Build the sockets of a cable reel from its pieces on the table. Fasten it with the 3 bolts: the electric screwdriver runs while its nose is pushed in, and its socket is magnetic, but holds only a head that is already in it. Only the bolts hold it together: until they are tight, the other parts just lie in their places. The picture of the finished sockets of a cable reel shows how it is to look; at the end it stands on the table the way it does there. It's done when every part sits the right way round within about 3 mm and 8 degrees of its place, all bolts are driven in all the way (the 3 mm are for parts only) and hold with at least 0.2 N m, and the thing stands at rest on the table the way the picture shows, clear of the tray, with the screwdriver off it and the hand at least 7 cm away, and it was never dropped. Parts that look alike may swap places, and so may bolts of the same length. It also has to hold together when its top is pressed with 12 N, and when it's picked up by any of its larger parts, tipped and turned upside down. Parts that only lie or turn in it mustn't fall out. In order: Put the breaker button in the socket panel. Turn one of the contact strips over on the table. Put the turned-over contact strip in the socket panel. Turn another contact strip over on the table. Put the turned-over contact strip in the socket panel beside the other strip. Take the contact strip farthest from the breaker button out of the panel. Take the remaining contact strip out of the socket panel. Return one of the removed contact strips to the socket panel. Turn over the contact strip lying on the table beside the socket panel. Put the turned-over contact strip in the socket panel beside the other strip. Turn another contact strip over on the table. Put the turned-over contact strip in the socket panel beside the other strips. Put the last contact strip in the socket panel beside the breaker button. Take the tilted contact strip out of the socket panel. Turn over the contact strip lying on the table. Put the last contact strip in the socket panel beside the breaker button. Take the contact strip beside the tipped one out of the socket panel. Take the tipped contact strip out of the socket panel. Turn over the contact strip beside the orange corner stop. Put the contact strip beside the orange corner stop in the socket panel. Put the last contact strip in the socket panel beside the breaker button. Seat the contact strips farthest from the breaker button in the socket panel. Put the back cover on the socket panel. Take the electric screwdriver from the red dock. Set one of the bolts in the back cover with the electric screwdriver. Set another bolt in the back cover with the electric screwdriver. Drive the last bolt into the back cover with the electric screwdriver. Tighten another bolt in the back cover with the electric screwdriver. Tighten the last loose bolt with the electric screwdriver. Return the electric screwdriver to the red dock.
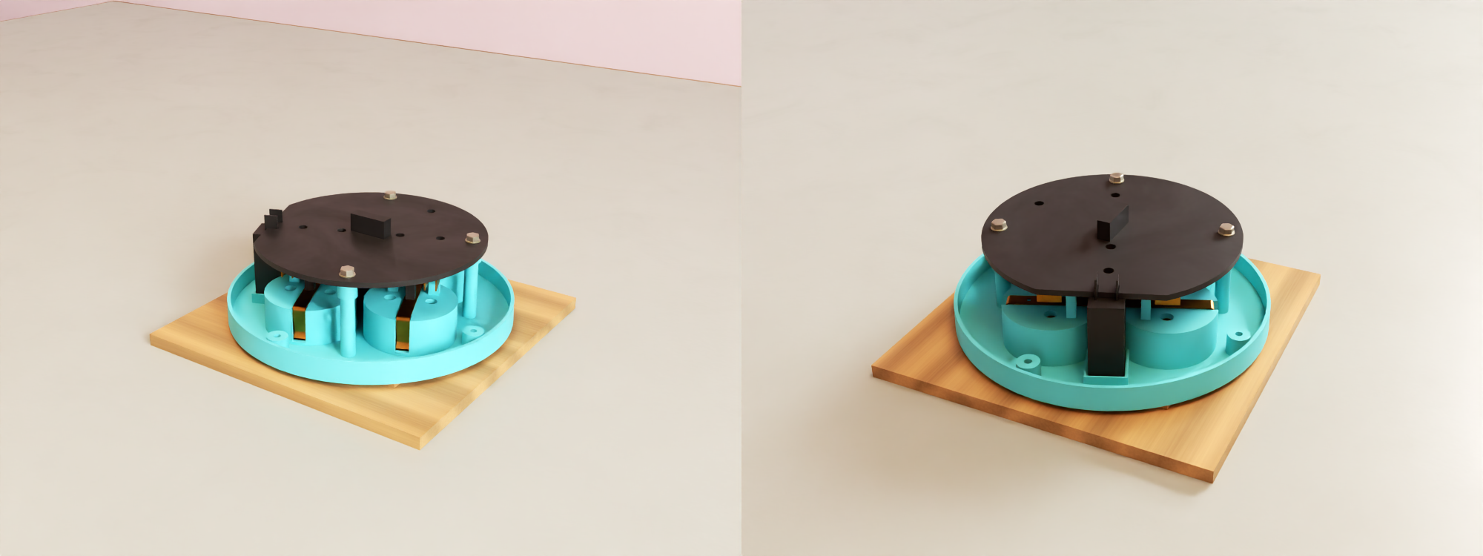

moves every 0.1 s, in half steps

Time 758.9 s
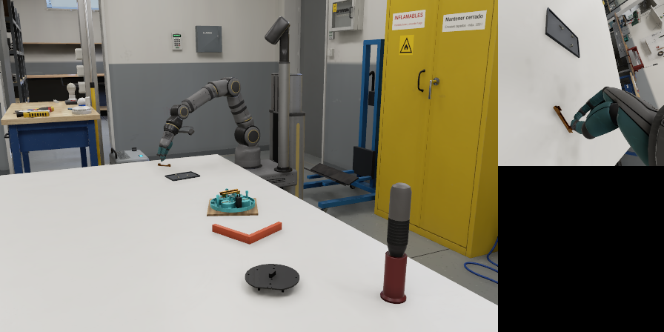C513 R405598718471595514472505404000t513531603i514548604m506537561e475527793

R544518486503508523500t500496501
R532520489500504517500
R517522495
R508520499
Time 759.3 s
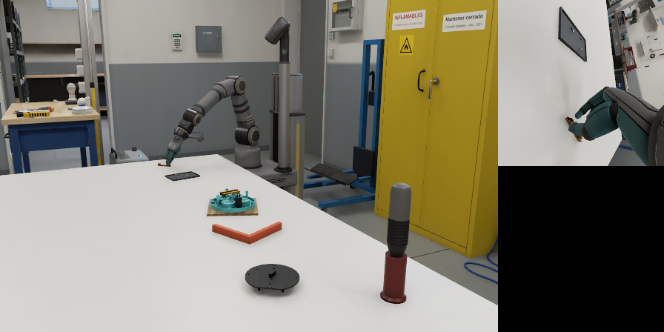C513 R411601717461591516468503405004t513527604i513551605m506537562e481526792

R501514502
hold
R498502501
hold
Ri500501501
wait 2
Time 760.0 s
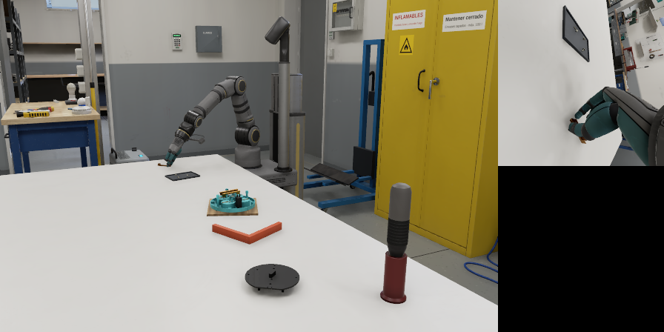C513 R412602717461591516468502405004t513527604i513551605m506537562e480526792

hold
Ri500502500
hold
R498500501
Ri499503501
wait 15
Ri500501500
hold
hold
hold
hold
hold
hold
hold
hold
hold
hold
Rt500502500i500498500
Ri500497499
